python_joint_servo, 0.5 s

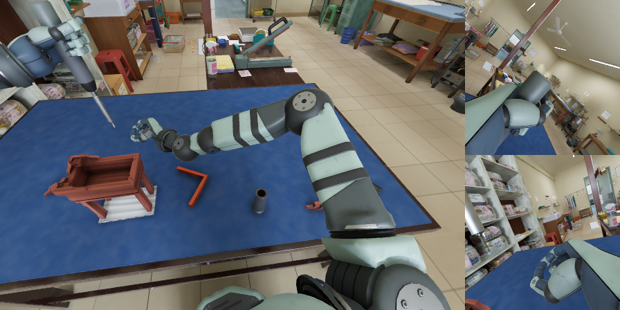R joints 111 17 53 96 -7 37 12, 626 87 994, 32 90 -28, 95 -29 14, 0, tips 15 34 90, 16 42 91, 6 37 57, -8 35 50. L joints 136 39 44 84 -34 -22 42, 564 54 1261, -23 -97 8, -97 23 -5, 0, tips 30 -55 85, 17 -30 59, 5 -30 58, -7 -27 53. Torso joints 629. Base. Head -23 48. Camera 129 -29 1361, 62 -26 -75, -38 -92 0
right.servo_j([1.943, 0.304, 0.934, 1.668, -0.118, 0.643, 0.211])
right.gripper.move(0.000)
right.move_thumb(0.015, 0.034, 0.090)
right.move_index(0.016, 0.042, 0.091)
right.move_middle(0.006, 0.037, 0.057)
right.move_ring(-0.008, 0.035, 0.050)
left.servo_j([2.368, 0.678, 0.767, 1.474, -0.594, -0.380, 0.731])
left.gripper.move(0.000)
left.move_thumb(0.030, -0.055, 0.085)
left.move_index(0.017, -0.030, 0.059)
left.move_middle(0.005, -0.030, 0.058)
left.move_ring(-0.007, -0.027, 0.053)
torso.move(0.629)
base.move(0.000, 0.000, 0.000)
head.move(-0.394, 0.837)

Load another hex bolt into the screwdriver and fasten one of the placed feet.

right.servo_j([1.922, -0.009, 1.055, 1.340, 0.246, 0.551, 0.347])
right.move_thumb(0.015, 0.036, 0.089)
right.move_index(0.016, 0.040, 0.090)
left.servo_j([2.279, 0.817, 0.738, 1.355, -0.701, -0.595, 0.719])
left.move_thumb(0.028, -0.058, 0.083)
left.move_index(0.019, -0.037, 0.046)
left.move_middle(0.005, -0.039, 0.046)
left.move_ring(-0.009, -0.038, 0.044)
head.move(-0.392, 0.837)
